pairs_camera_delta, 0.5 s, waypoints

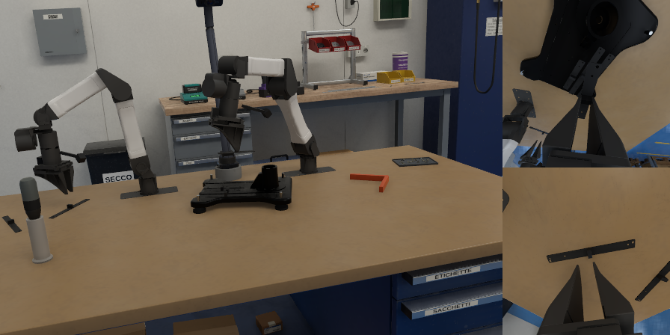R -601 73 1534, 7 96 26, -31 27 -91, 22. L -44 -65 1457, -14 98 17, 25 20 -95, 16. Camera 1251, -6 -96 -26

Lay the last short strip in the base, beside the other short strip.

R: position x=+0 y=+0 z=+0 | L: position x=-46 y=+52 z=+53 rotation rx=+1.9 ry=+16.6 rz=+3.1 grip=-10
